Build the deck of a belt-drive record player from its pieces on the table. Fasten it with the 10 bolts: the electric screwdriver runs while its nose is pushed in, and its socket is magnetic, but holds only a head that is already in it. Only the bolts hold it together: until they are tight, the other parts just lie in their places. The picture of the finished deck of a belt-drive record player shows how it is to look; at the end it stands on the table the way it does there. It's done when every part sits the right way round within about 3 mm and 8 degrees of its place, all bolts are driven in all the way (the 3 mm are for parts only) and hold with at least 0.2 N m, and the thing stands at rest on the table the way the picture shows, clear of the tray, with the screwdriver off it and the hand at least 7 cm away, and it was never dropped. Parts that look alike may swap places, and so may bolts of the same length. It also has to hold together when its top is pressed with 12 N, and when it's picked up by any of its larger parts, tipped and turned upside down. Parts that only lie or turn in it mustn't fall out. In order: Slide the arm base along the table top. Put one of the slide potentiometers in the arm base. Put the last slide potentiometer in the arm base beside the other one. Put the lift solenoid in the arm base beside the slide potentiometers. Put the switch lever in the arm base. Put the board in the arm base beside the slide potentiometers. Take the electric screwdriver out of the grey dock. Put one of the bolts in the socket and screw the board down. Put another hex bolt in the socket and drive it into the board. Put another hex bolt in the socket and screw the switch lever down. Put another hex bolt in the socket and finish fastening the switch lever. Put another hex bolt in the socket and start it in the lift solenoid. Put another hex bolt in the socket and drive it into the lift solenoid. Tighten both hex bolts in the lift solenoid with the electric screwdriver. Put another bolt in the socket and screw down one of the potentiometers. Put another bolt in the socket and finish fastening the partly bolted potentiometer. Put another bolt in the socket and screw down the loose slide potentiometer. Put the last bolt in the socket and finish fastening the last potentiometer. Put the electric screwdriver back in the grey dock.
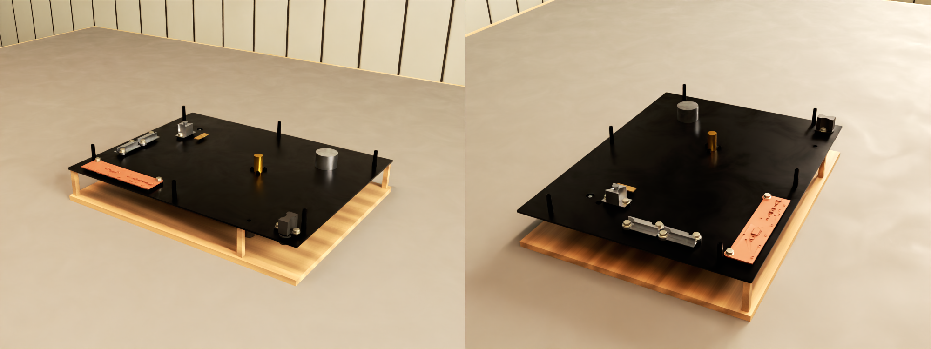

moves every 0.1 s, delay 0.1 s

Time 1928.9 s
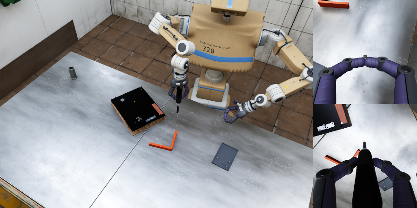C548 R532759495504600498595497530022t500481645i500520646e508678545 L595792485426567508510499599000t500507630i500494631e696730500

R518496502499493500500 L481501509500493512500
R518497503499493500500 L481502508500493512500
R517497504500494500500 L481502509499493512500
R517497504500494499500 L481503509499493513500
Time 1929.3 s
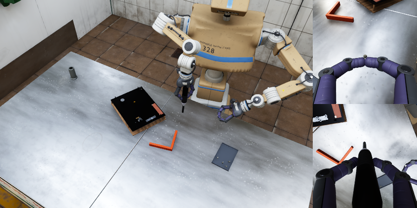C548 R540758495504600498592497539022t500481645i500520646e513677544 L586793488416554500500499600000t500507630i500494631e697740503

R517496504500493499500 L481503509499493512500e495524508
R517496503500493500500 L481503508499493512500i500508495
R516496502500494500500 L481502509498493512500
R516496502500494499500 L481502510497492512500
